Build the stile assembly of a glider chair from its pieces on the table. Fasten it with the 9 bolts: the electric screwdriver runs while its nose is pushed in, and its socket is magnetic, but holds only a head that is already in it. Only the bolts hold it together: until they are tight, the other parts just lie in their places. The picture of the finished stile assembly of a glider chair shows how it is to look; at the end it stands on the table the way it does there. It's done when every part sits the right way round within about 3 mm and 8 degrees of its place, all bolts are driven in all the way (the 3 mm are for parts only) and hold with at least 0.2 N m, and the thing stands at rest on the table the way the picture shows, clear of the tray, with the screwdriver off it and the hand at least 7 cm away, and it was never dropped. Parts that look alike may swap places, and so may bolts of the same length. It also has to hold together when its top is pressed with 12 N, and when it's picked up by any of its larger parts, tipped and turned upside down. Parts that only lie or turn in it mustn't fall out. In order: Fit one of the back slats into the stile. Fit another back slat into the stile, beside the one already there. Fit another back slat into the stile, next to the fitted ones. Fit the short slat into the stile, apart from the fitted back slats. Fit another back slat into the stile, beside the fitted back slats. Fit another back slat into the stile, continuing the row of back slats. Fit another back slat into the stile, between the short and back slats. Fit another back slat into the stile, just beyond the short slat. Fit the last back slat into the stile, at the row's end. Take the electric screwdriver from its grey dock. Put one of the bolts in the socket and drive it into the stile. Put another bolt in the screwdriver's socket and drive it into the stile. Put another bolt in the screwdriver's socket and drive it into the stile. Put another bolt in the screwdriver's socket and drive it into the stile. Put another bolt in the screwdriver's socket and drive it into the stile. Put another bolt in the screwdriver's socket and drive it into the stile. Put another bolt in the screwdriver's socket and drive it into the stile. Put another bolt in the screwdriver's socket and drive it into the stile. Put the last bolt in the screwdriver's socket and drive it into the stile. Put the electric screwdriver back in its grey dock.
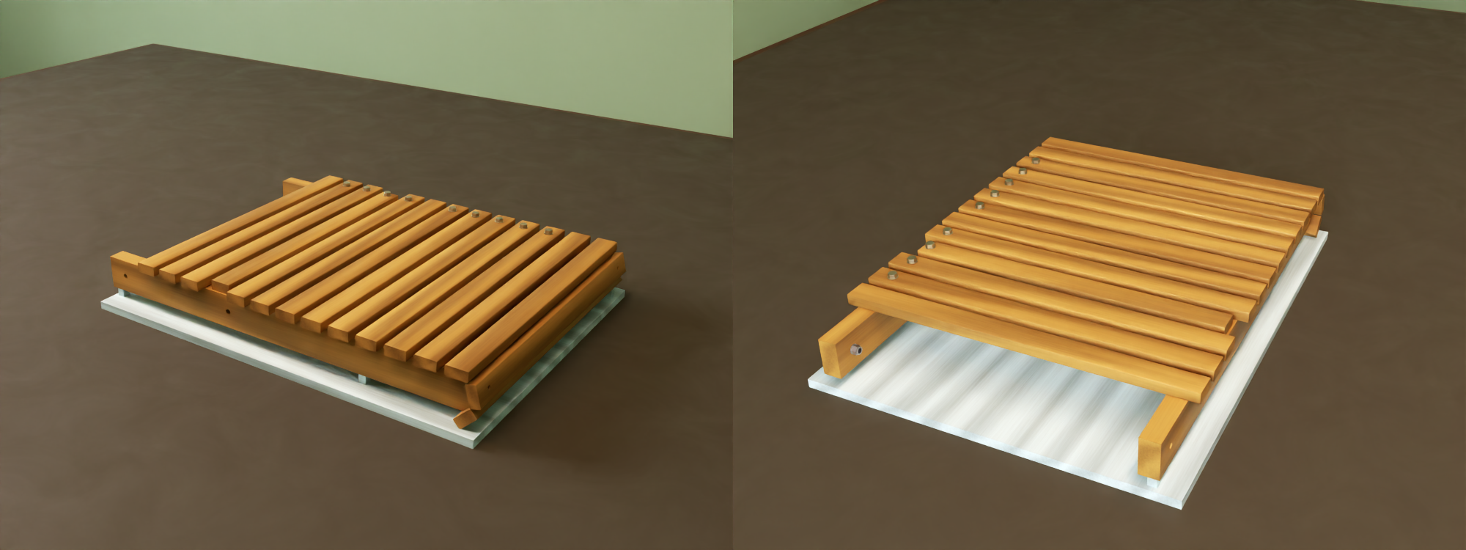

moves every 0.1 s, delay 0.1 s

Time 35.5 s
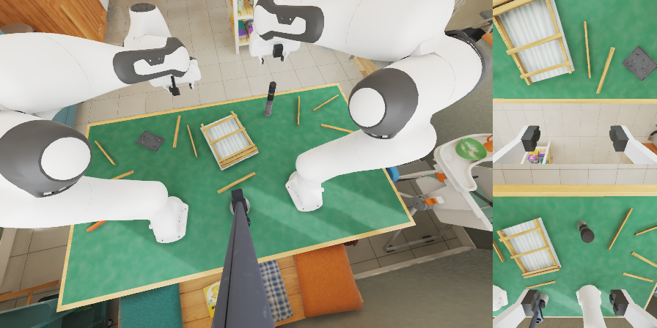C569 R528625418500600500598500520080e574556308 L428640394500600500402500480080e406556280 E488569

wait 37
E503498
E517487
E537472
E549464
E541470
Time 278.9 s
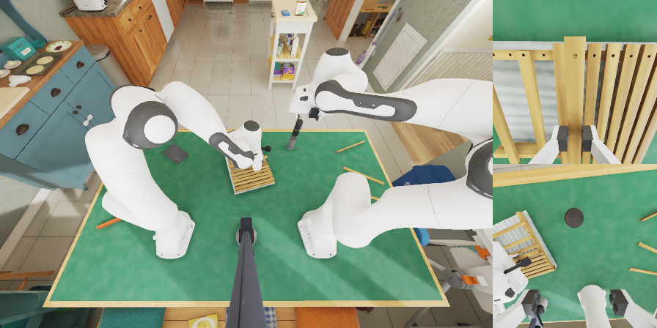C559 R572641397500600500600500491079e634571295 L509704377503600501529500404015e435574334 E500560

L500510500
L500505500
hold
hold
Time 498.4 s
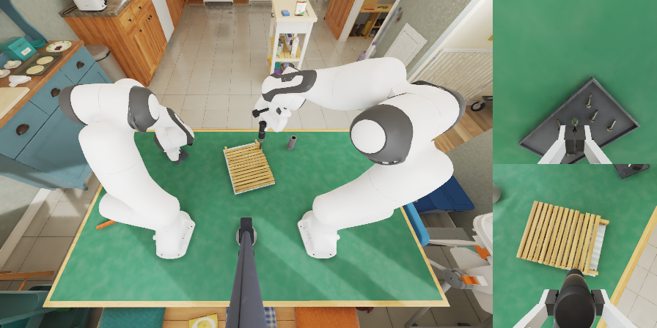C559 R521660402459588476450500587036e582562315 L392718403500600500515500401002e412575342 E500560

R500506499 L507496503501499496500
L516491505502499492500
L526485507504499486500
L535480510505499481500
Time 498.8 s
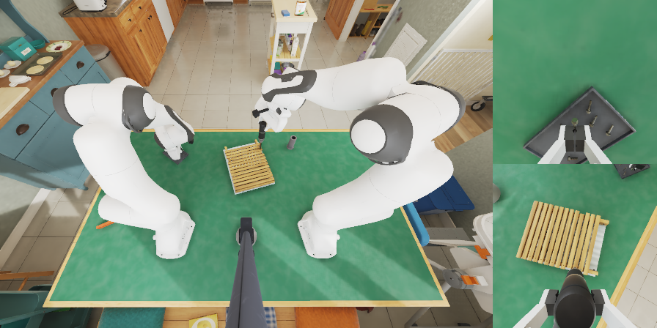C559 R521661402459588476450500587036e582562315 L397716404508600502516501401002e410574340 E500560

L542475513505498476500
L548473515505498473500
R499506499 L550472515506498472500
L551473515506499472500
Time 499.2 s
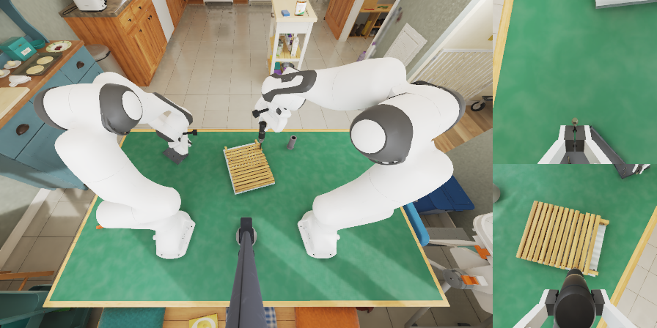C559 R521661402459588476450500587036e582562315 L416706409541591511519503402002e406570334 E500560

R500506499 L550474516506499471500
L550476516506498471500
L550478515506498471500
R500506499 L550479515506499470500
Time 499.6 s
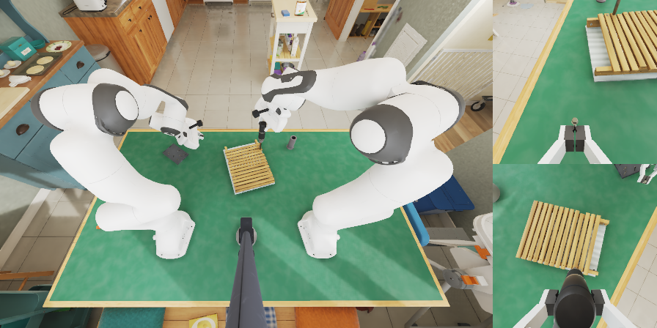C559 R521661402459588477450500587036e582562315 L437695416572567519523503403002e404570333 E500560

L548481515506499470500
L545482514506499472500
L541485512505499475500
L532488510504499480500
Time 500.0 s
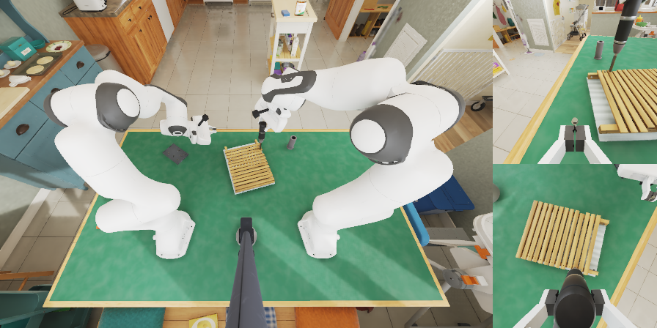C559 R521661402459588477450500587036e582562315 L457687422592532524525502403002e401574340 E500560

L522492507502499486500
L513495504501500491500
hold
hold
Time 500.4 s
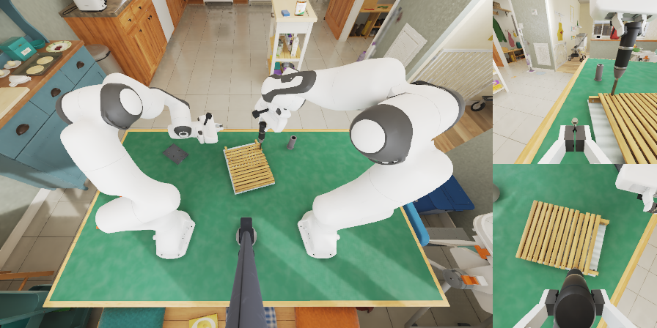C559 R521661402459588477450500587036e582562315 L466684424596514526526500403002e399579345 E500560

R500506499
L500500500
hold
hold
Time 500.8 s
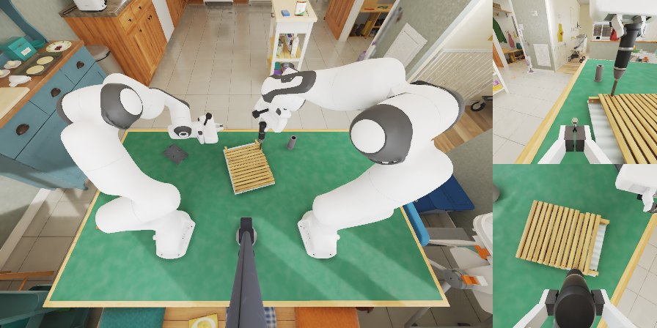C559 R521661402459588477450500587036e582562315 L465684424596514526526500403002e399579346 E500560

hold
R500505500
hold
hold
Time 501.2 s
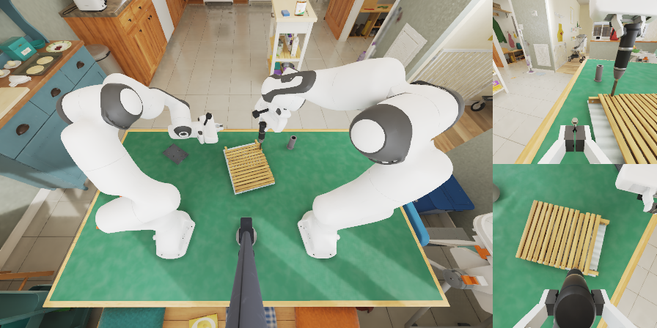C559 R521661402459588476450500587036e582562315 L466684424596514526526500403002e399579346 E500560

hold
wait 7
R500504499
hold
R499502500
